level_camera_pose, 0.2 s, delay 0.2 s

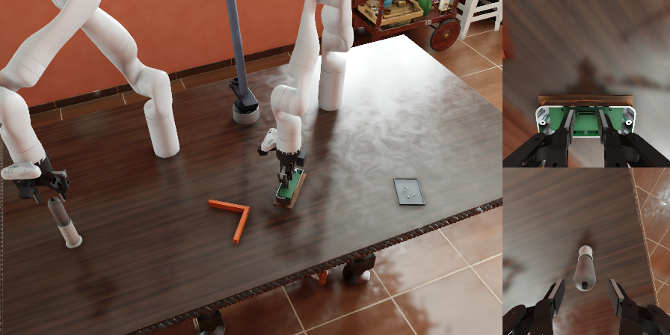R -588 922 850, 0 100 0, -100 0 -2, 62. L 70 1081 1041, -1 100 1, 35 0 94, 33. Camera 1132, -3 70 71, 100 4 0
R353731462500600500400500498062 L517770510499600501535500594033

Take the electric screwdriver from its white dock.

R354742462 L518763510500600501535500594033
